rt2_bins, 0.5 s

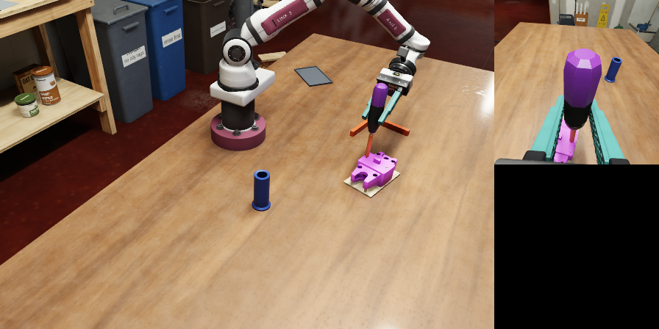R 396 19 944, -8 -87 -49, -100 10 0, 32. Camera 630 -968 1528, -42 68 -61, 85 53 0

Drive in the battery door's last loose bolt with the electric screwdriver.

0 128 128 127 128 128 128 254
